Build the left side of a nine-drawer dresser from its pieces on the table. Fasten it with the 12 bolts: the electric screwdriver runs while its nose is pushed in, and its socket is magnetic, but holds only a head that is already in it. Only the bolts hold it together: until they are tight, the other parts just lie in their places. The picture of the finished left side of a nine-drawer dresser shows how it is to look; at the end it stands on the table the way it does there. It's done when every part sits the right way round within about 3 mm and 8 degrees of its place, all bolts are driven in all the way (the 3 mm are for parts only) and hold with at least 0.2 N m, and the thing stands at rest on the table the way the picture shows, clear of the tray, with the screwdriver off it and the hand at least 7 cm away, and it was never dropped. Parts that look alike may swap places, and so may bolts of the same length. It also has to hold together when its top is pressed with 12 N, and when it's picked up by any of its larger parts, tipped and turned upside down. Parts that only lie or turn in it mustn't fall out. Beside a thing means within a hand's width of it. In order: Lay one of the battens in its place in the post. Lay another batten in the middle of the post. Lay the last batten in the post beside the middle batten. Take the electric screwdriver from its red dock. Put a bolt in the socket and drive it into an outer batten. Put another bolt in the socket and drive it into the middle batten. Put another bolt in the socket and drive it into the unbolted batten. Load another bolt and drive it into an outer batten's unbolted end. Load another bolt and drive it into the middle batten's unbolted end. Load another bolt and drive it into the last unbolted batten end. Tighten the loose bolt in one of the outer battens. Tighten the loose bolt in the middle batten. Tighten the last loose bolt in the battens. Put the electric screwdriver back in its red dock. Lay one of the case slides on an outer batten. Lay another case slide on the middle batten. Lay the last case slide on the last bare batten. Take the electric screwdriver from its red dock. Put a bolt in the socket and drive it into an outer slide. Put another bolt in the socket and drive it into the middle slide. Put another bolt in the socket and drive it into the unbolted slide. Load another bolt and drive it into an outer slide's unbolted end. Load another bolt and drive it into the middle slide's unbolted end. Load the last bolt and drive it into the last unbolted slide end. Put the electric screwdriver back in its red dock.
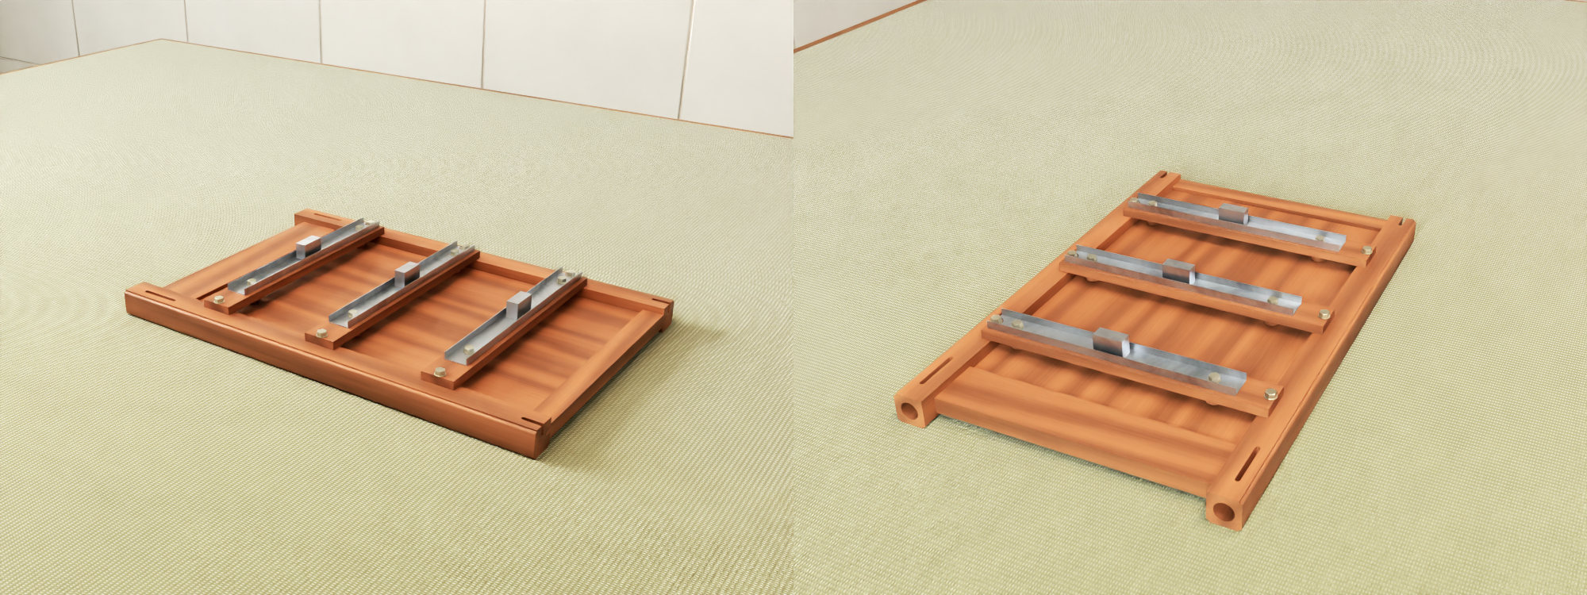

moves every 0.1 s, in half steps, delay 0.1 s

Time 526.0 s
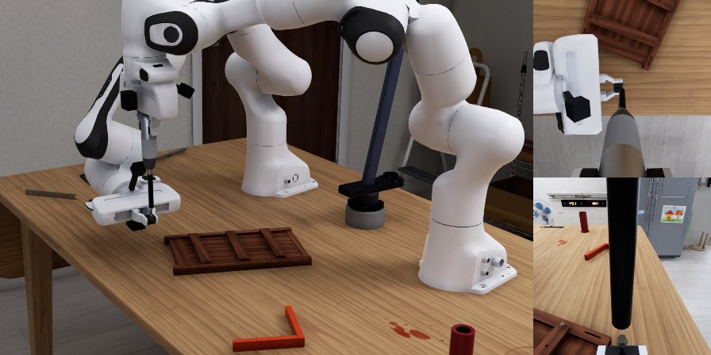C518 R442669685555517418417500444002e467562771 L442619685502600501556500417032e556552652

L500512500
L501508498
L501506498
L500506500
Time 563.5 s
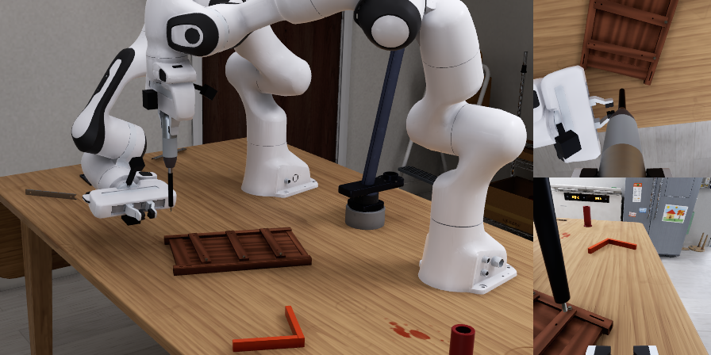C518 R438668694555521419419490442015e467559775 L456621695501600501540501408032e568543655

R475504584494486546500 L580508555501528498500e555466531
R478506587493484552500 L580502553500528500500
R479506585493480552500 L580502555498528499500e558472536
R479506585495478553500 L579506557499528498500
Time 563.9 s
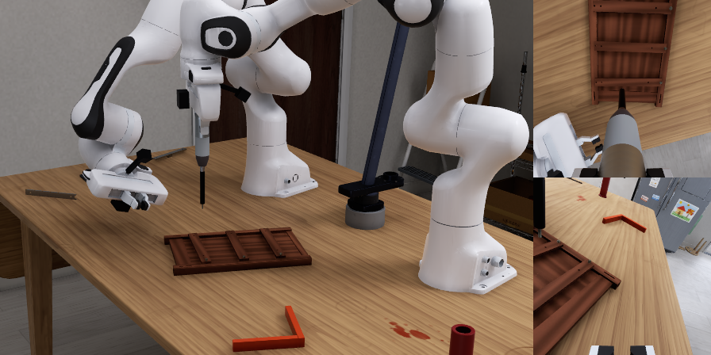C518 R433670712553536423434460436011e469552782 L473622707500600501521501402032e581535663

R476504587495476551500 L578510555501528498500
R477502589495476551500 L576514554501526498500
R477504591496474549500 L572520553501526498500
R479504590496472549500 L570526552501526498500
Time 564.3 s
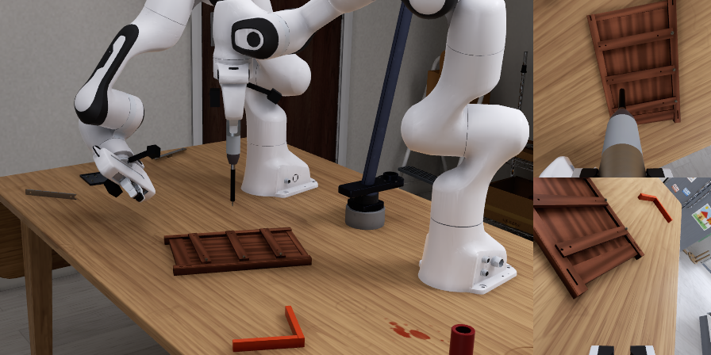C518 R428670731548552429466437430011e471546789 L490626719501600500500500400032e585535658

R479504590498468548500 L562534546502522501500
R480504588499468546500 L551542538502518501500
R482504589499466546500e517482528 L538544526501514498500
R481502590501464544500 L526536518501510498500
